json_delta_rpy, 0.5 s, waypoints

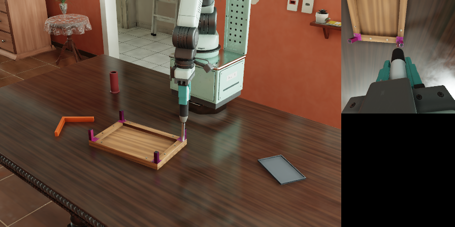R 336 153 198, 1 0 -100, -91 -40 -1, 32. Camera 1365 983 815, -67 -58 -46, -65 76 0

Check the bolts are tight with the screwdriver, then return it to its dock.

{"arm": {"position": {"x": 1.3, "y": 0.8, "z": 61.6}, "rotation": {"roll": 0.3, "pitch": 0.0, "yaw": 4.2}, "grip": 0.00}}
